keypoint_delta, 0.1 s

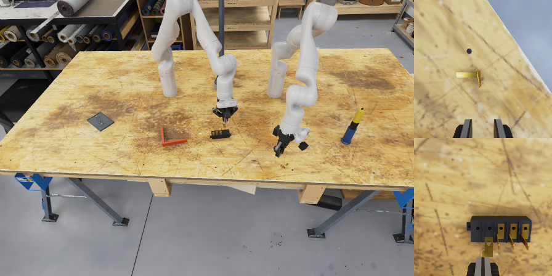R 46 846 934, 1 100 5, -100 2 -10, 0. L 282 869 725, -8 100 1, -68 -5 -73, 22. Camera 965, -4 73 69, 100 5 0

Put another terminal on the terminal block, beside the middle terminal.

R502501501497501498497500498 L501512485520503496516499500
